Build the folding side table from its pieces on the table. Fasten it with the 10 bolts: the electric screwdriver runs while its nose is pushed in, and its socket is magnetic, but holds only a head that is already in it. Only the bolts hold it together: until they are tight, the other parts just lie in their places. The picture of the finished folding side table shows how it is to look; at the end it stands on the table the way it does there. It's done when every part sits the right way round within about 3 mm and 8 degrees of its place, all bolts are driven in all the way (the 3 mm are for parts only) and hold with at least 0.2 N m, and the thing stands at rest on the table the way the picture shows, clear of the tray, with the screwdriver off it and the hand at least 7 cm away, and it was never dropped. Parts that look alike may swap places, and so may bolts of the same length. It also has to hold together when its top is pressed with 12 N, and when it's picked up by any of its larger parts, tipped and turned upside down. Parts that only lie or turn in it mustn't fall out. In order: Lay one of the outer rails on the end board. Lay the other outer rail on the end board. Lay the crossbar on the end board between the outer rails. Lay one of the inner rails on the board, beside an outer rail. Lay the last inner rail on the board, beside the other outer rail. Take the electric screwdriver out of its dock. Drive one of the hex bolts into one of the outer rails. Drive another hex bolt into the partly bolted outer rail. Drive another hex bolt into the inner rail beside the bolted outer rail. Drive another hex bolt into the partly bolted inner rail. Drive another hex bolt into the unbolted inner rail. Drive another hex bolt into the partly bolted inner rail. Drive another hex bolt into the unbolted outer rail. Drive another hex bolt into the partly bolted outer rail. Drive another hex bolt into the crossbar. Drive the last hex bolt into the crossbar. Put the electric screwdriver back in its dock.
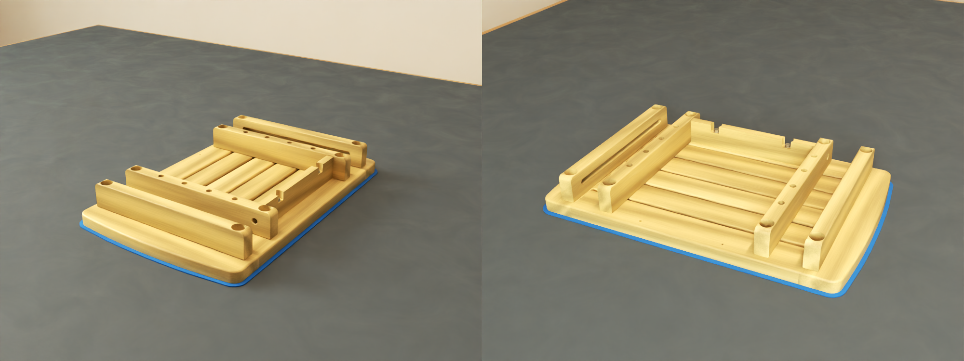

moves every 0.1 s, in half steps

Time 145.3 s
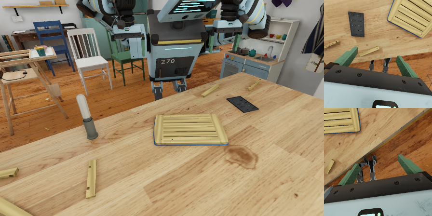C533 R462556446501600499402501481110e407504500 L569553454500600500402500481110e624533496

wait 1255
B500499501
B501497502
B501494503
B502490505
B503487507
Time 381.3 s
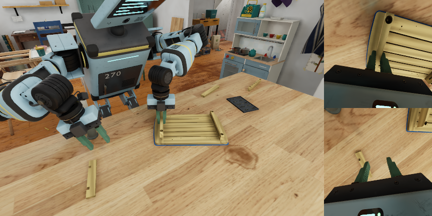C533 R448602350529596508592470524049e363573373 L498616400500600498600500502013e538539463

R464554477484496534500 L500518500
R465548478485496530500 L499510501
R470540480488496527504
R477532484491496521500
R486522489492498514500
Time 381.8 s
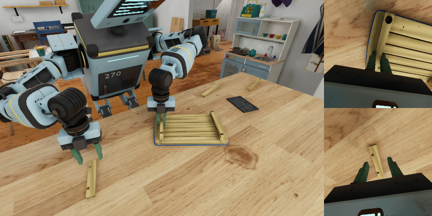C533 R440613345504600497595497530053e366574372 L498618400500600498600500502013e538540463

R491512495495500509497
R496504499
hold
hold
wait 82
L500502497
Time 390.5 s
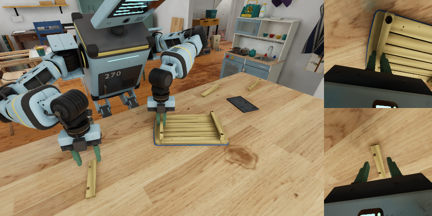C533 R439614345501600495596500530050e367574372 L498618400500600498600500502013e538540463

L500504497
L500506497
L499506499
L499504499
L500506500
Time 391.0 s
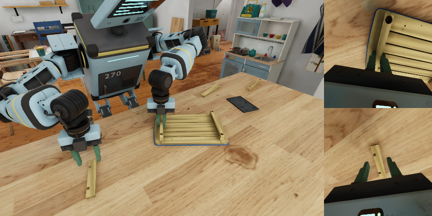C533 R439614345501600495596500530050e367574372 L498619399500600498600500502013e538541462

L500508500
L500508500
L500508500
L500510500
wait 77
L500506500
L500504500
L500500500
L500498500500500500514
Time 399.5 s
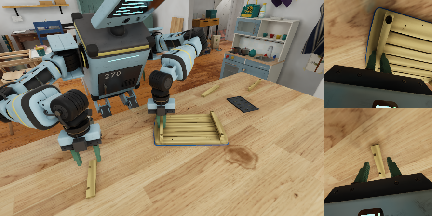C533 R439614345501600495596500530050e367574372 L498620399500600498600500502013e538542462

L500498500500500500512
hold
hold
hold
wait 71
R500502500 L500490500
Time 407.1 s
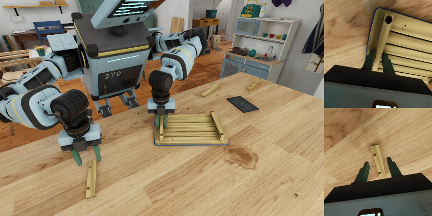C533 R439614345501600495596500530050e367574372 L498620399500600498600500502025e538542462

R500508500 L500468500
R500516500 L500450500
R500526500 L500444500
R500532500 L499454499
R500534500 L500476497
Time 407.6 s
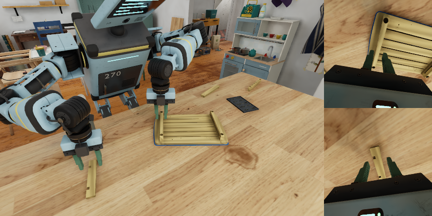C533 R439620345501600495596500530050e366576373 L498608399500600498600500502025e538536464

R500530500
R500522500 L500500500
R499512499 Le494492500
R499506499e499496499
hold
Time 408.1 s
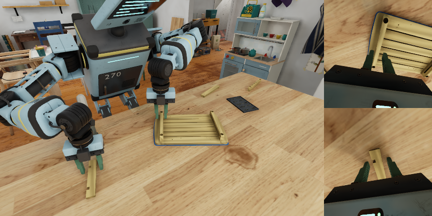C533 R439624344501600495596500530050e366578373 L498607399500600498600500502025e537535464

hold
hold
R501500501500500500464
hold
hold
